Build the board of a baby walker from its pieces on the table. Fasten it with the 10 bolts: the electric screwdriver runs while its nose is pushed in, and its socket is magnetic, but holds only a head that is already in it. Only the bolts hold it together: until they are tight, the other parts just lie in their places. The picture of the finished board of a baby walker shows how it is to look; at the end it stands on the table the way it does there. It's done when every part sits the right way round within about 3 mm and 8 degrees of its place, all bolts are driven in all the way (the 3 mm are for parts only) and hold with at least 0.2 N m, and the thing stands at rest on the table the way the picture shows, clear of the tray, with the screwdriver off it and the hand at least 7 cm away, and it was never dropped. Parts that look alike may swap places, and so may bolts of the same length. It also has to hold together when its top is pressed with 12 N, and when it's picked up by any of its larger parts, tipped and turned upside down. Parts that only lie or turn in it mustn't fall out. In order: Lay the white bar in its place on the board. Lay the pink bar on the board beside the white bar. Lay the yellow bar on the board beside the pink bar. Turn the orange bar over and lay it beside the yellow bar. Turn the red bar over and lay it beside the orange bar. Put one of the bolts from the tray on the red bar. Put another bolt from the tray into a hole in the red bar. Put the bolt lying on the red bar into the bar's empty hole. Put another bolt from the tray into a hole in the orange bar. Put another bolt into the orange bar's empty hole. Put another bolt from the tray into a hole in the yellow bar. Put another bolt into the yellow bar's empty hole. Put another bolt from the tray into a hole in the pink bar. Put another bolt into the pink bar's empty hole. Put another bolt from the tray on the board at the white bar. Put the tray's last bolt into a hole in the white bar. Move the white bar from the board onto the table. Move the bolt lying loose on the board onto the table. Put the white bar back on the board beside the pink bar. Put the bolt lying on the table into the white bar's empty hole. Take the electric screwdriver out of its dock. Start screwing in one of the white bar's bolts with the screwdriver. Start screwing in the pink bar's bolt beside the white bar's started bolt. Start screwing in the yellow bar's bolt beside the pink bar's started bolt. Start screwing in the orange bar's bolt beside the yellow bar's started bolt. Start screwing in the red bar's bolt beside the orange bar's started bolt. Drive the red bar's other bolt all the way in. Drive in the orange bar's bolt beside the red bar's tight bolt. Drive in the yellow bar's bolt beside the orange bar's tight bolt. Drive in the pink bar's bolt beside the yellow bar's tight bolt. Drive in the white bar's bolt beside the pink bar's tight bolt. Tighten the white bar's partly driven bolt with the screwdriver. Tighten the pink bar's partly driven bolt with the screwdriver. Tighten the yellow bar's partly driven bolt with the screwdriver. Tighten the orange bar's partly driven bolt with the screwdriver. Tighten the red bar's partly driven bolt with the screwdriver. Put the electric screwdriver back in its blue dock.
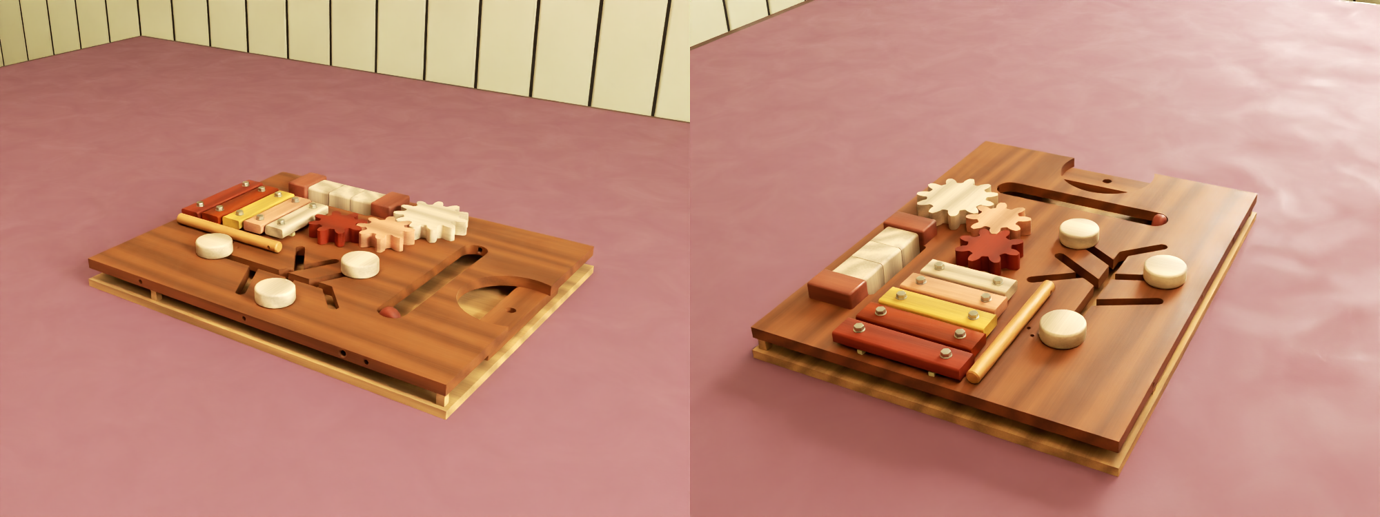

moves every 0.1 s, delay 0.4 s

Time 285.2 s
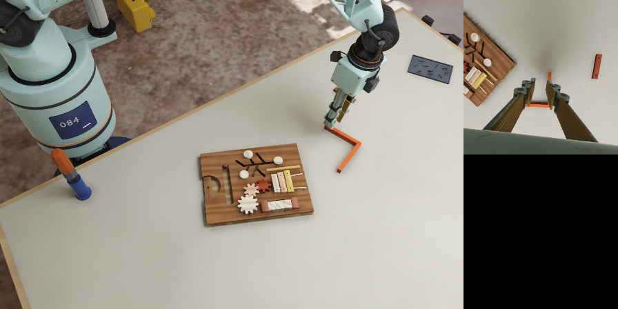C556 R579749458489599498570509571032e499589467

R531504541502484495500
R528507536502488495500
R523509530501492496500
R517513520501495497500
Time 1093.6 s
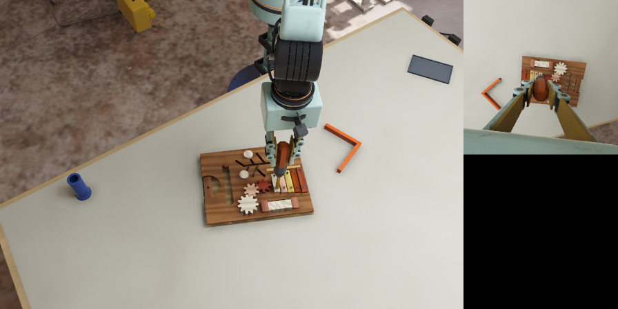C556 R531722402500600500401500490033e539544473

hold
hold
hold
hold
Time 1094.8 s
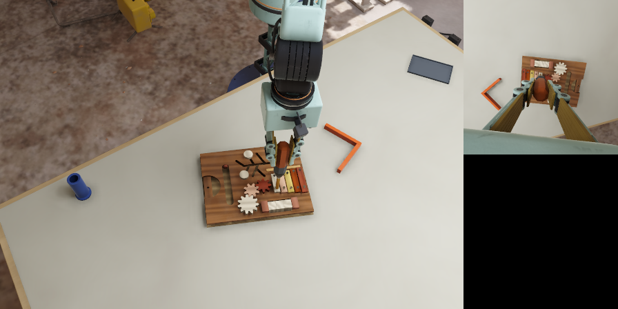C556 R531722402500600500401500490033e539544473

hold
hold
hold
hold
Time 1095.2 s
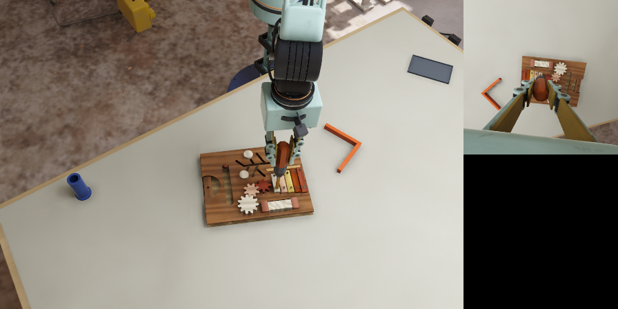C556 R531722402500600500401500490033e539544473

hold
hold
hold
hold
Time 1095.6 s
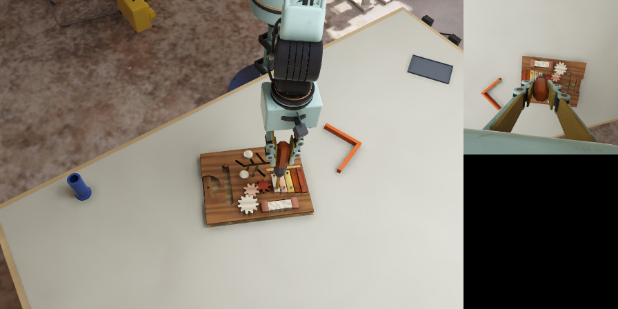C556 R531722402500600500401500490033e539544473

hold
hold
hold
hold
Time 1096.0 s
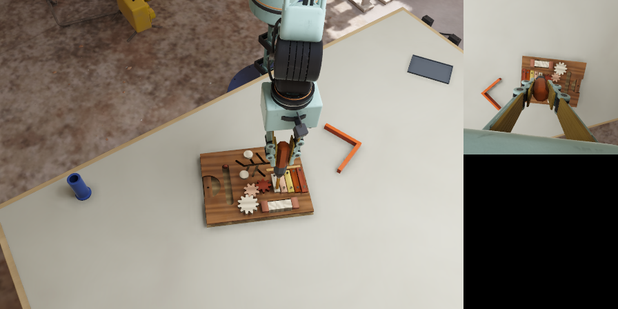C556 R531722402500600500401500490033e539544473

hold
hold
hold
hold
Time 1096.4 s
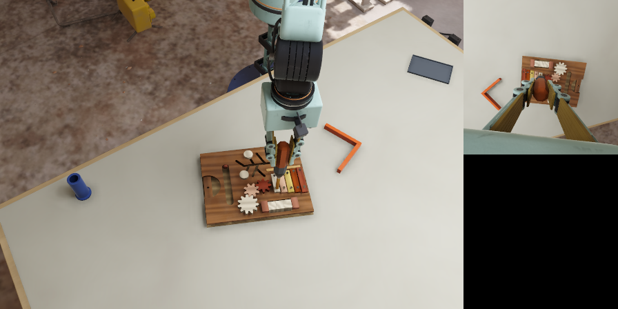C556 R531722402500600500401500490033e539544473

hold
hold
hold
hold
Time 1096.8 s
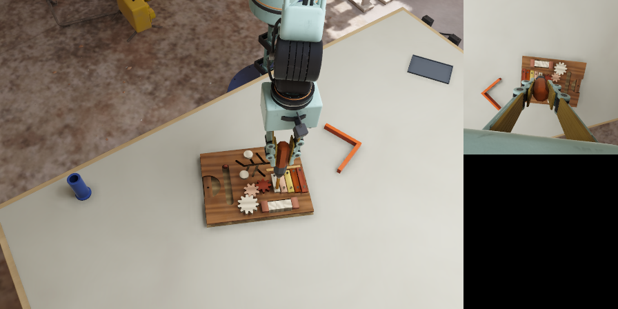C556 R531722402500600500401500490033e539544473

hold
hold
hold
hold
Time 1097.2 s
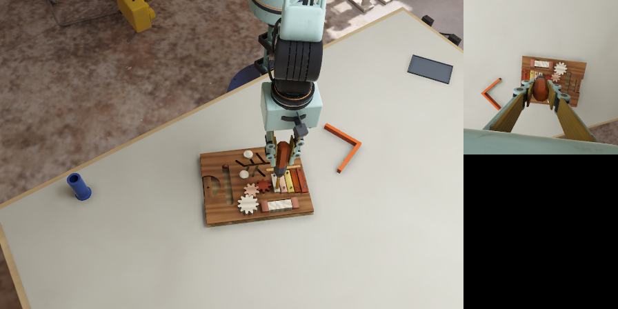C556 R531722402500600500401500490033e539544473

hold
hold
hold
hold
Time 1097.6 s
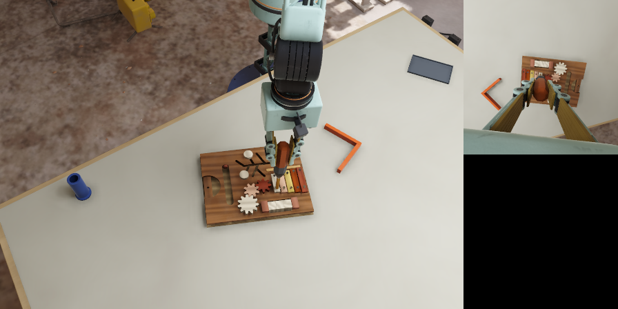C556 R531722402500600500401500490033e539544473

hold
hold
hold
hold
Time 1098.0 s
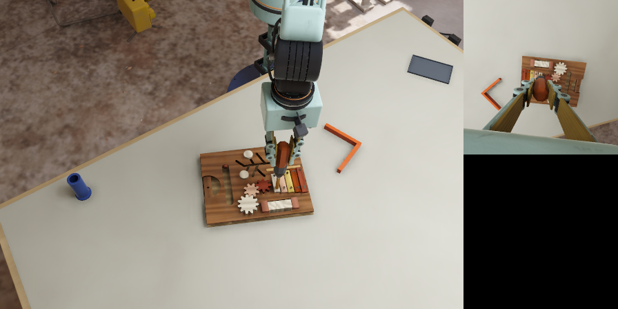C556 R531722402500600500401500490033e539544473

hold
hold
hold
hold
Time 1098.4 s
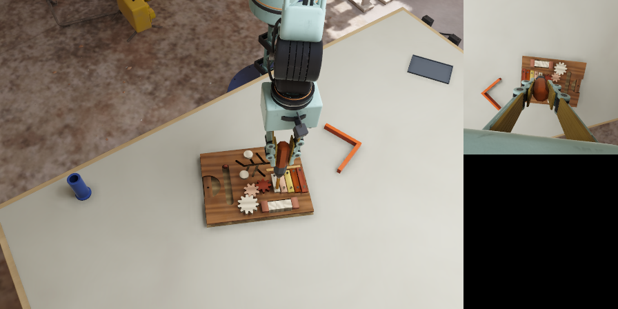C556 R531722402500600500401500490033e539544473

hold
hold
hold
hold
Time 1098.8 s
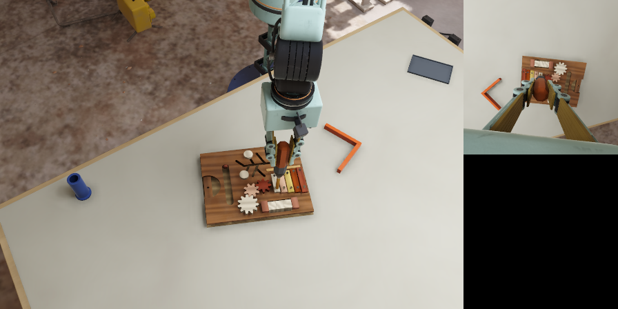C556 R531722402500600500401500490033e539544473

hold
hold
hold
hold
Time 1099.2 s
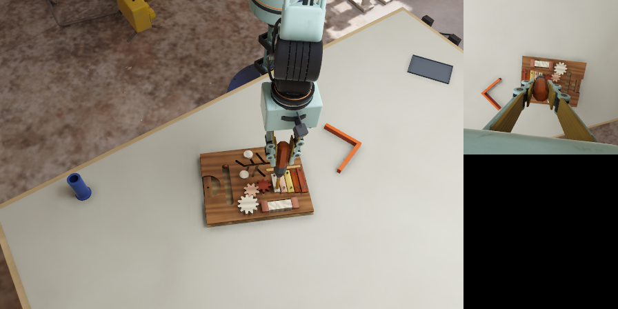C556 R531722402500600500401500490033e539544473

hold
hold
hold
hold
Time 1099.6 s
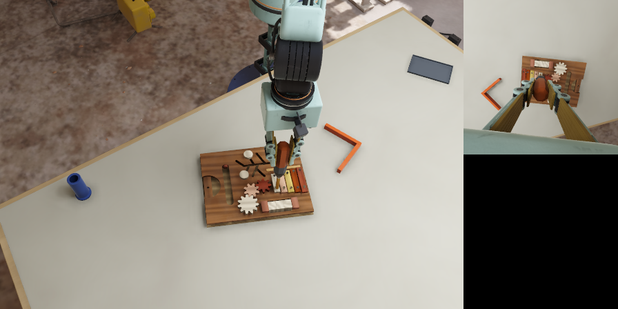C556 R531722402500600500401500490033e539544473

hold
hold
hold
hold
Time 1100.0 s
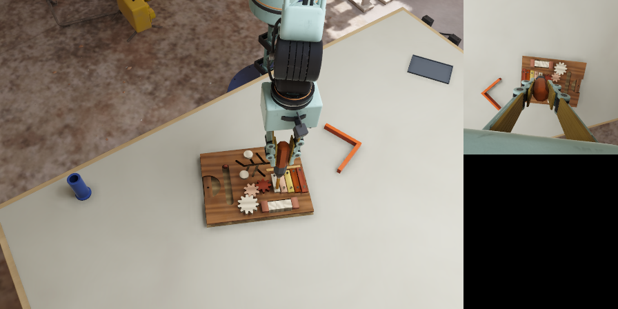C556 R531722402500600500401500490033e539544473

hold
hold
hold
hold
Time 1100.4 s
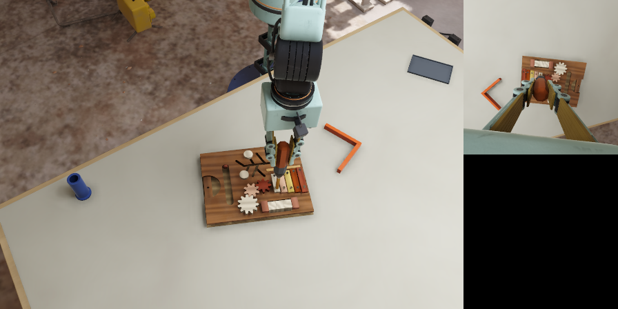C556 R531722402500600500401500490033e539544473

hold
hold
hold
hold
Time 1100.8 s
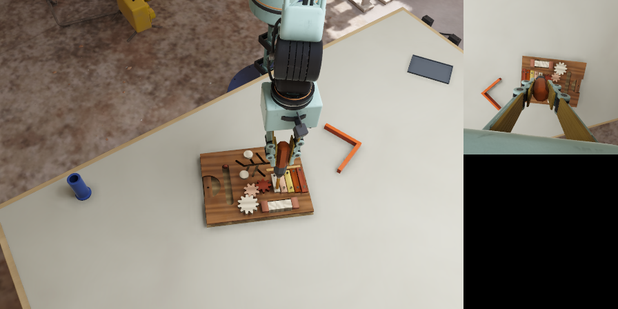C556 R531722402500600500401500490033e539544473

hold
hold
hold
hold
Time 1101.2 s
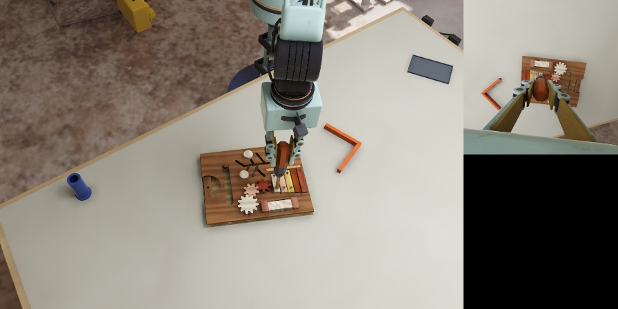C556 R531722402500600500401500490033e539544473

hold
hold
hold
hold
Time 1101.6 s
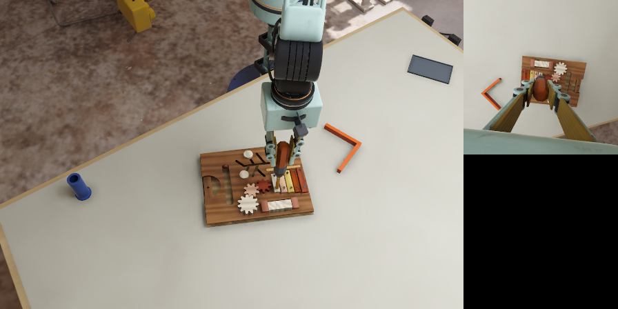C556 R531722402500600500401500490033e539544473

hold
hold
hold
hold
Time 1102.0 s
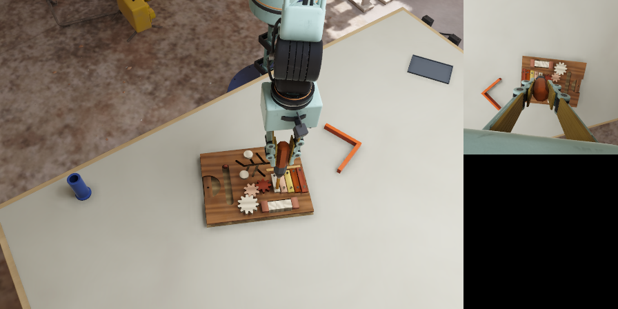C556 R531722402500600500401500490033e539544473

hold
hold
hold
hold
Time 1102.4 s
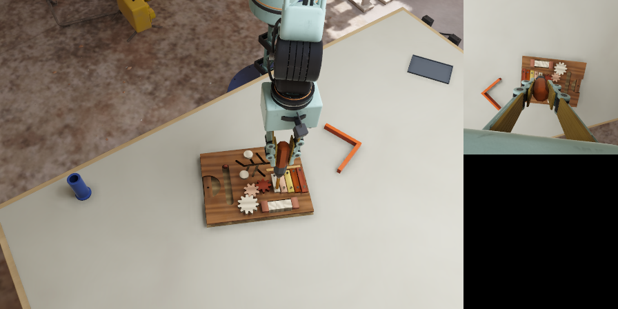C556 R531722402500600500401500490033e539544473

hold
hold
hold
hold
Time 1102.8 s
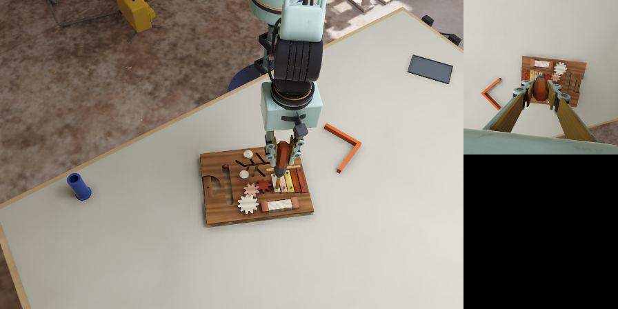C556 R531722402500600500401500490033e539544473

hold
hold
hold
hold
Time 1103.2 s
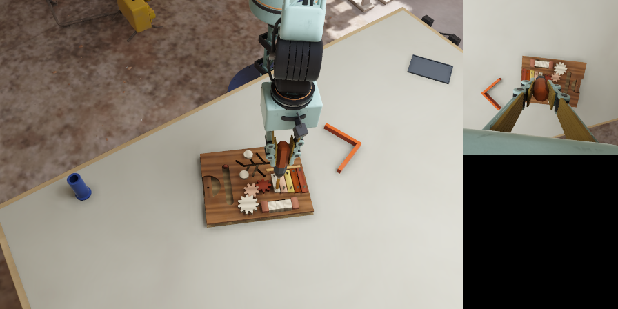C556 R531722402500600500401500490033e539544473

hold
hold
hold
hold
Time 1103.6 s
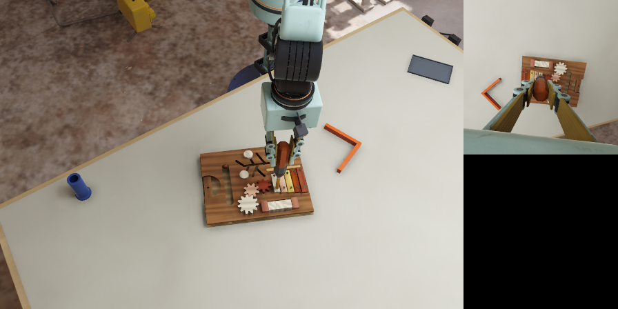C556 R531722402500600500401500490033e539544473

hold
hold
hold
hold
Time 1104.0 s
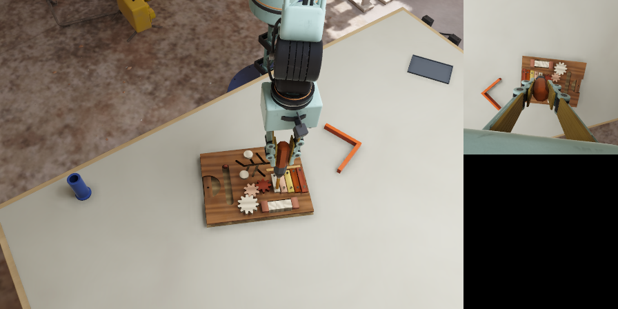C556 R531722402500600500401500490033e539544473

hold
hold
hold
hold
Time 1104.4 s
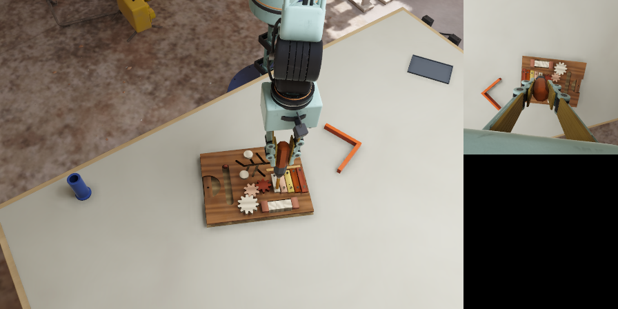C556 R531722402500600500401500490033e539544473

hold
hold
hold
hold
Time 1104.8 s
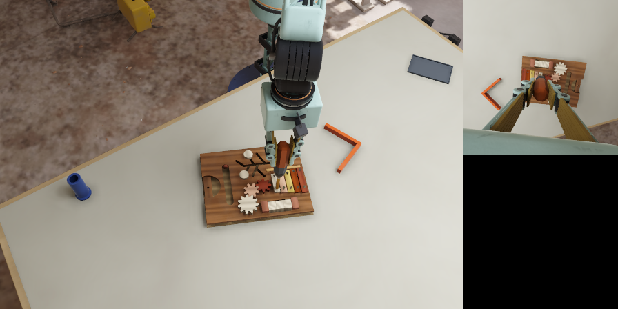C556 R531722402500600500401500490033e539544473

hold
hold
R500501500
R500502500
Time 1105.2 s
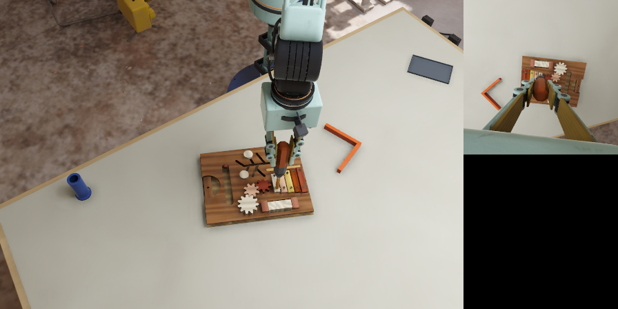C556 R531722402500600500401500490033e539544473

R500503500
R500503500
hold
R500503500
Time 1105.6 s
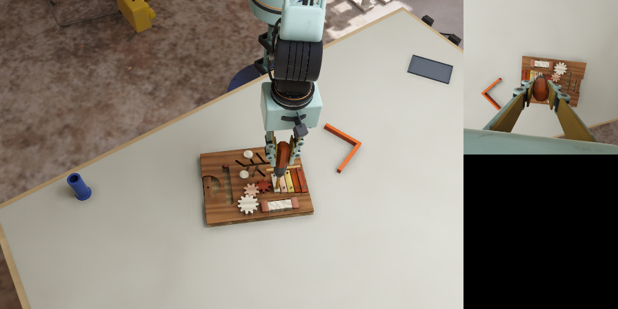C556 R531722402500600500401500490033e539544473

hold
R500504500
hold
hold
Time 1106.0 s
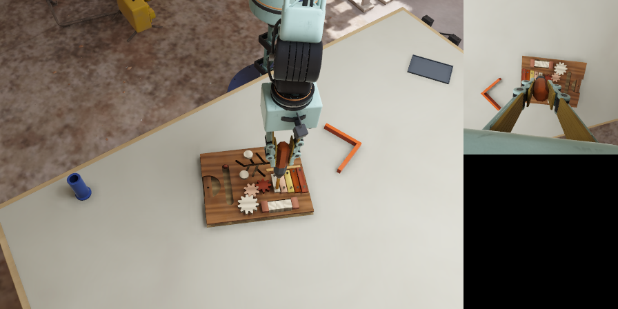C556 R531722402500600500401500490033e539544473

hold
hold
R500503501
hold
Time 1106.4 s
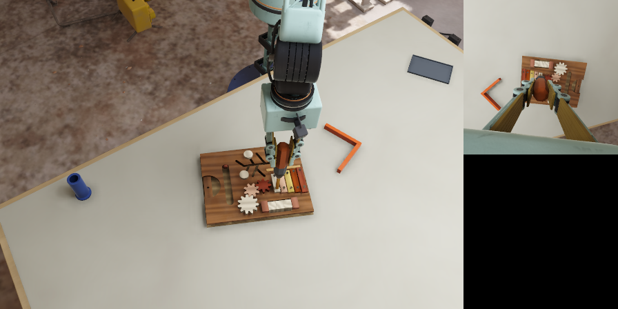C556 R531723402500600500401500490033e539545473

hold
R500504500
R500503500
hold
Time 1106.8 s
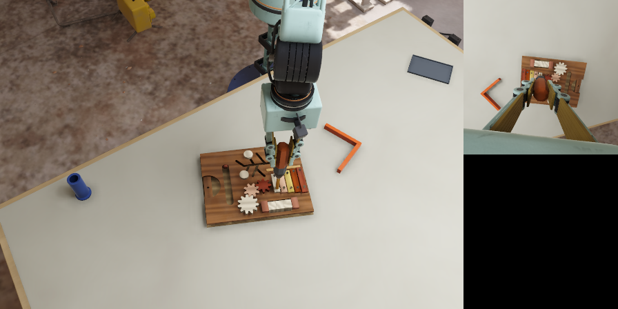C556 R531723402500600500401500490033e539545473

hold
hold
hold
R501503500
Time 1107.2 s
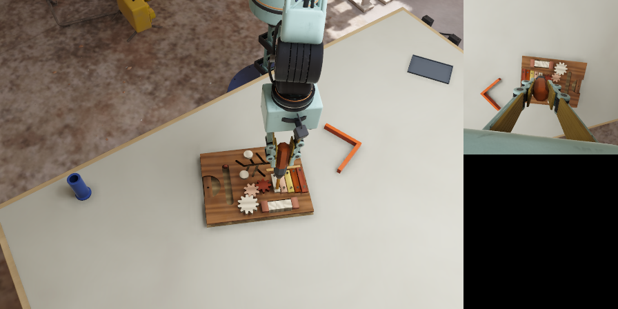C556 R531723402500600500401500490033e539545473

hold
hold
R499503501
hold
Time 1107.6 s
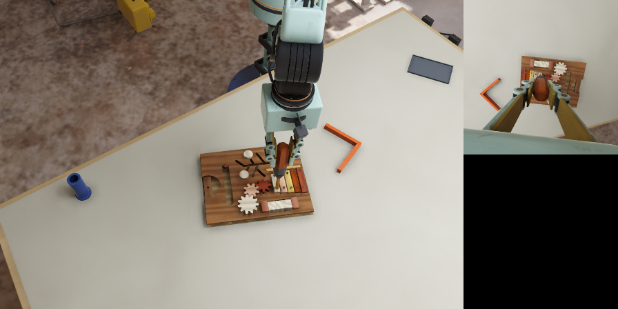C556 R531723402499600500401499490033e539545473

hold
R500503501
hold
hold
